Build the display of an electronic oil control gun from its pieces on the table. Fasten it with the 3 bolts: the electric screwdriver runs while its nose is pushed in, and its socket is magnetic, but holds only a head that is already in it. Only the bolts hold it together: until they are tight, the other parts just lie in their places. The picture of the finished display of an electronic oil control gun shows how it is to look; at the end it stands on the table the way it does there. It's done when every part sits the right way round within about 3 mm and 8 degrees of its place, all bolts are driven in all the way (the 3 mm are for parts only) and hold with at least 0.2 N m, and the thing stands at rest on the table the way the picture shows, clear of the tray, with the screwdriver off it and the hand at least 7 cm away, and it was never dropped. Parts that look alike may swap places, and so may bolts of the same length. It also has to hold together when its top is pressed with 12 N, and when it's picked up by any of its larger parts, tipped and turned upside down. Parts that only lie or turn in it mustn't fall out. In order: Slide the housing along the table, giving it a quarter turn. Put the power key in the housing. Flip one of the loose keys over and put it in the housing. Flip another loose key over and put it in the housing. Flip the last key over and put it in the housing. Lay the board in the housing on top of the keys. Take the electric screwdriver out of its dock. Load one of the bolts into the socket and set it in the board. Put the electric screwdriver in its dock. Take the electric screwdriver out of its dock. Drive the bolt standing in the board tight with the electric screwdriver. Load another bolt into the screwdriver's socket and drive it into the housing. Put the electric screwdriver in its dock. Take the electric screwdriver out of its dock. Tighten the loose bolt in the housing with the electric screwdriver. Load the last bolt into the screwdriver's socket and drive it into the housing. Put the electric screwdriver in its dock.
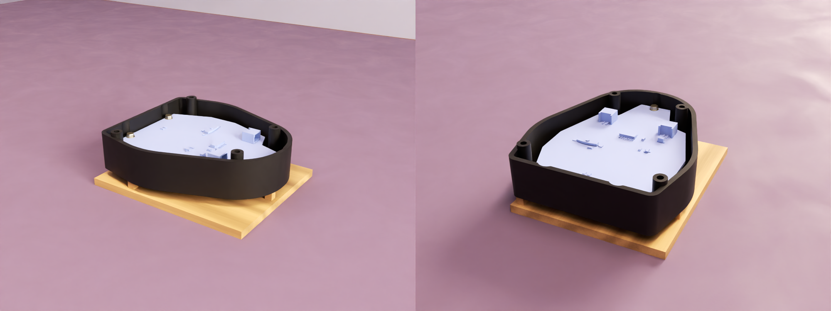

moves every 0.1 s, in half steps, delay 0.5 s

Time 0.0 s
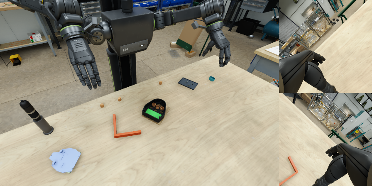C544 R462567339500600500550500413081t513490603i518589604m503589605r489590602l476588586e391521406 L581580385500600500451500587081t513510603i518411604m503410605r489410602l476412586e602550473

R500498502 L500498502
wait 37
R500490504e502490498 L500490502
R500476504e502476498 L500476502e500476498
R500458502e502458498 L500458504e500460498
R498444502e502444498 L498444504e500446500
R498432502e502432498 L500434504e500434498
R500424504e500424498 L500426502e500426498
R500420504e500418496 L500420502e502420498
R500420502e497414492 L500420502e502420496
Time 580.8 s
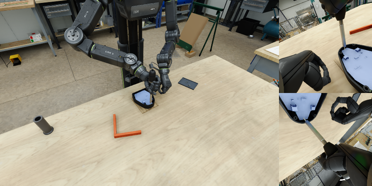C544 R517611364523517404587540528000t531554586i516529561m505528562r493524560l480527557e421571421 L529643397469594485455500589000t515466590i516458591m506463554r492464548l482465544e558599497

hold
hold
Rr500512478
hold
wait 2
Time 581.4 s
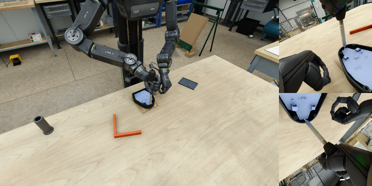C544 R517611364523517404587540527000t531554586i517529561m504528562r493524560l481527557e421571421 L529643397469594485455500589000t515466590i516458591m506463554r492464548l482465544e558599497

hold
Rr499511478
hold
hold
Rr498511478
Rl501506480
hold
hold
hold
hold
Rt497508495i501508483
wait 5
Rr499512478
hold
hold
Rm499509479
hold
Ri500508484
hold
hold
Rm500509479
Rt498508495
hold
hold
hold
Rm500509479
hold
hold
Rm501509479
hold
Rt497509495
hold
hold
Rt496509495
Rm500509479
hold
hold
hold
hold
Rt497509494
hold
hold
Rl500506480
hold
hold
Rm499509479
hold
hold
hold
hold
Rm500509479
R502498504 L498496500496508498500
R502500506l501506480 L494492498490518493500
R500502506 L490490495485530489500
R500504504 L488488493483534489500
R500504504 L488486493481538489500
R502504504m501509479 L488486493481538489500
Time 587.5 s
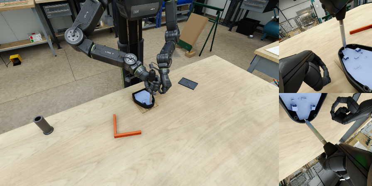C544 R517611364523517404587540527000t532554586i516529561m504528562r493524560l481527557e421571421 L529643397469594485455500589000t515466590i516458591m506463554r492464548l482465544e558598497

R500504504 L490486493481538487500
R500504502 L488486493483538487500
R500504502 L489486491483538487500
L487486491483538489500
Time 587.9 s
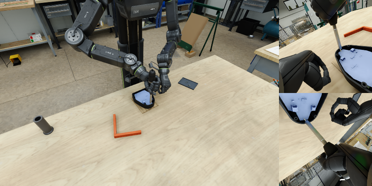C544 R517612364523516404587540527000t532554586i516529561m504528562r493524560l481527557e421571422 L527642396472594482472510595000t515466590i516458591m506463554r492464548l482465544e562597496

L483490489483538489500
L473492486483536491500
Rm500509479 L465502484486526493500
L461510481492514495500
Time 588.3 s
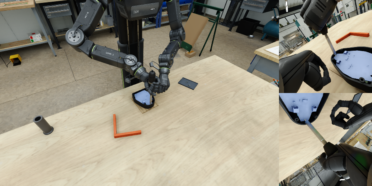C544 R518613364523516404587540527000t532554586i516529561m505528562r493524560l481527557e421572422 L525640394475594478493521597000t515466590i516458591m506463554r492464548l482465544e567596495

L469516486
L482518495
L496514502
hold
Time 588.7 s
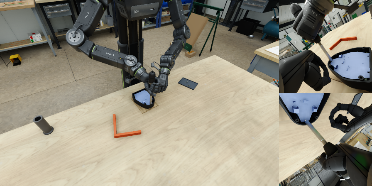C544 R518614364523516404587540527000t532554586i516529561m505528562r493524560l481527557e421572422 L521638391476593473520532593000t515466590i516458591m506463554r492464548l482465544e572590488

hold
hold
hold
hold
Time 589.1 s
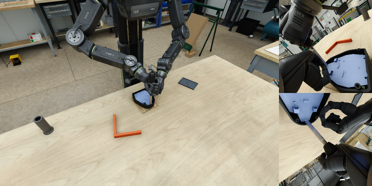C544 R517614364523516404587540527000t532554586i516529561m505528562r493524560l481527557e421572422 L516642388477593472524534591000t515466590i516458591m506463554r492464548l482465544e568590486

hold
L500502502t501494497i501505497
L500506502t501492496i501507496m500500499
Rm499509479 L500510502r499499499
L500514504i501507496l500500499
L500516504t501492496i500507496m500499499
Lr500500499
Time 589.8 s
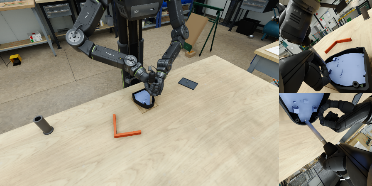C544 R518614364523516404587540527000t532554586i516529561m505528562r493524560l481527557e421572422 L516642388477593472524534591000t515466590i516458591m506463554r492464548l482465544e567590486

L502518502
Rm500509479 Lt502494496i501506496
Lm500501501r500500501l500500501
L502518500
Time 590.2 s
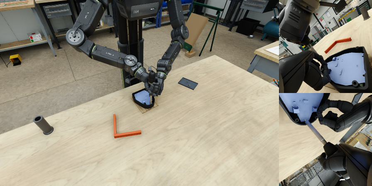C544 R518613364523516404587540527000t532554586i516529561m504528562r493524560l481527557e421572422 L516643389476593472524534591000t514464590i517458591m506463553r491464548l482465543e567590485

Lt501493496i499506496
hold
hold
Rm501509479 L502518500i501507496
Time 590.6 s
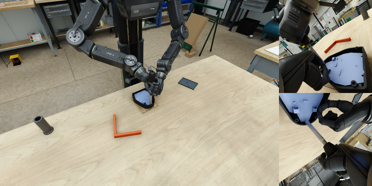C544 R518614364523516404587540527000t532554586i516529561m504528562r493524560l481527557e421572422 L516643389477593472524533591000t515464590i518458591m506462553r491464547l482465543e567590485

Le486508507
Rt494510494i500508482l501506478
R498502502t490512496i499503487m501506485r500508485l502503491 L500492500500500500500t503498500i500504497e504498498
Rt494507497i500503488r500509487 Lt502500502i499502499m500500501r500501501
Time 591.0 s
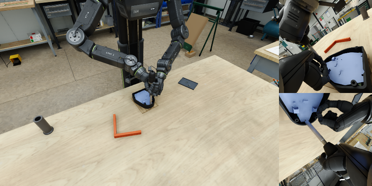C544 R517613364523516404587540527000t532554586i516529561m504528562r493524560l481527557e422572422 L516643389477593472524533591000t514463590i516458591m506463554r491464548l481465544e567590485

Rt494508497m501507486r500510487 Li499501499m500500502r500501502l501501501
Rt493509496i500504488m501507487r500509488l502502496 Lt502501501i499501499m500500503r500501502l501501502
Rt495508495i500504487m501508487 Lt503502502i499500500m500501504r500501503l501501503
Rt495508495 Lt503501502m500501504r500501503l500501503
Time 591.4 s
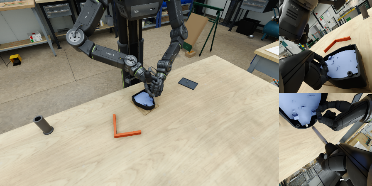C544 R518614364523516404587540527000t534551587i517533560m504529558r492526554l480532545e421572422 L516644389477593472524533591000t513459587i518460590m506463554r491464548l481465544e566591486

Rt495508495i500504486r501509488 Li500501499
Lt503501501i500500499r500500502
Rl504497500 Lt503502502m500500502l500500501
Rl504498502 Ll500500501
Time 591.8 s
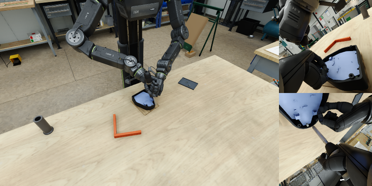C544 R517614364523517404587540527000t531553586i517534559m504530558r492527553l480534542e421572422 L516643388477593473524533591000t512460588i517460591m506463556r491465550l482466545e567590485

Ri500503485 Lt503500501i500501499
Rl505497503 Li500502498m499499500
Rt497507495l505497502 Lm500499499
Rl505497502 Li500501499
Rl506497503
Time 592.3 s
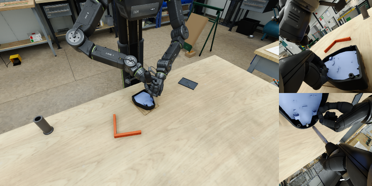C544 R517614364523517404587540527000t529555586i517534559m504530558r492527553l480534542e421572422 L516643388477593473524533591000t511461588i516459591m506464560r491466554l482467548e567590485

Rt497507496i500503484r501509489l505498502
Rt498507496l505497503
Rl505496503
Rm501508487l505496504
Rr502509489l505496505
hold
Rl505496506
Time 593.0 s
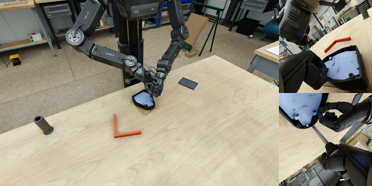C544 R517614364523516404587540527000t530555585i517533559m504530557r492527553l482534543e421572422 L516643388477593473524533591000t511460588i516459591m506463560r491466554l482467548e567590485

hold
Rl505495506
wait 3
Rt497506497
Ri499503484
hold
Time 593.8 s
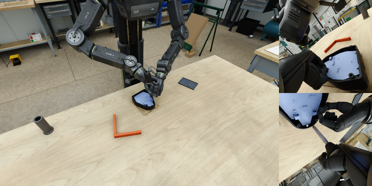C544 R517614364523516404587540527000t532555585i517533559m505530557r492527553l483534546e421572422 L516643388477593473524533591000t511460588i516459591m506463560r491466554l482467548e567590485

hold
hold
hold
Rr501509488
Rl505494505
hold
hold
hold
hold
hold
hold
hold
hold
hold
hold
hold
Rm500508487
hold
hold
hold
hold
hold
hold
hold
hold
hold
hold
hold
hold
hold
hold
Rt497506496
hold
hold
hold
Rt497506497
hold
hold
hold
hold
hold
Rl505494504
Rt497507496
hold
hold
hold
hold
hold
Rr502509488
hold
hold
hold
Rt496507496
hold
hold
hold
hold
Rm499508488
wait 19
Rl505494505
hold
hold
hold
hold
hold
hold
hold
Rt497508496
hold
hold
hold
hold
hold
hold
Rt496508495
hold
hold
hold
Rt496507495
hold
hold
hold
hold
Rt496506497
hold
hold
Rr502509489
hold
hold
hold
hold
hold
Rt497506497
hold
hold
hold
Rl505494504
hold
hold
R500492504 L500492504t503502501i500500499m499500501
R500482504 L502482504t503506502i500495500r500500501l500500501
R500472504502500502500 L507474508t502511502i499491500m500500502r500500502
R502464502502500506500 L519470515t502511503i499490501l500500501
R504456502505500514500 L529472522502494502500t502507501l500500501
R504448502508500527500i499504483 L537478524506484506500
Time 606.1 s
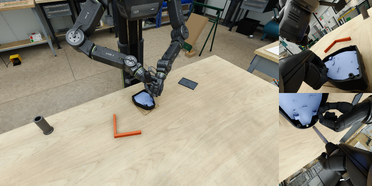C544 R517614364523517404587540527000t532555585i517533559m505530557r492527553l482534546e421572422 L516643388477593473524533591000t511460588i516459591m506463560r491466554l482467548e567590485

R502444502512500535500r501509488 L533488522509474509500
R500446502514500537500 L523498518511466511500t500501500
R500458502512500531500l505494504 L515504513513462511500
L513508511513462511500
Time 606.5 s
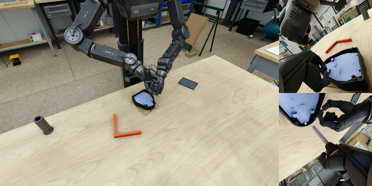C544 R517610364522517404587542528000t532555585i517533559m505530557r492528553l482534546e420568419 L518639390477593473524533591002t514471591i515450591m506463562r491466555l482467550e571590488

R502488504 L511510511513462513500
Rl505496502 L511510511513462513500
R502496504i500504483m500508487l504497500 L511510511515460511500
Rl500500497 L511508509515460511500
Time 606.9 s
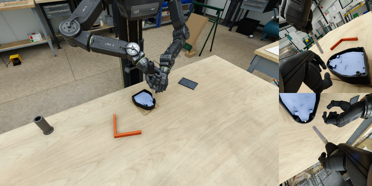C544 R518602364519526405578554530000t532555585i517532559m504530557r493528553l482534546e422559413 L523637393476594474510529595004t515473590i515449592m506463562r491466556l482467550e570593493

Rl498502496 L511510509513460511500e462506504
Rl497504495 L509510509513462511500
L509508509513462511500e480498493
Ri501504483m501507487l499503496 L511508511513464511500e493496488
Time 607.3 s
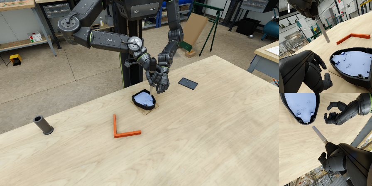C544 R517599364516530406574559532000t532555585i516533559m504530557r493529553l485528551e423556411 L526639395475594477483519597005t514473591i515449592m506463562r491466556l482467550e561598498

Rr500507487l500503496 L509506509511470509500
Rl501502497
Le501498492
Rl502501498
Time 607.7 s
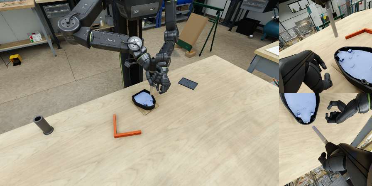C544 R517599364516530406574559532000t532555585i516533559m504530557r493529553l481529549e424556411 L527641396473594479459508591005t514473591i515449592m506463562r491466556l482467550e555599498

hold
Rl503500498
hold
Rr499507486l503499500
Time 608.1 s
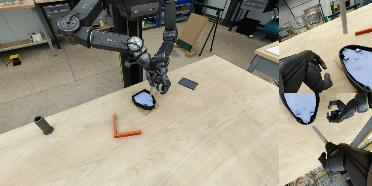C544 R518599364516530406574559532000t532555585i517533559m504530557r493529553l479532546e424556411 L529643397471594481444500583005t514473591i515449592m506463562r491466556l482467550e554599497

hold
hold
Rt496506496
Rl503498501
Ri502504483l504498501
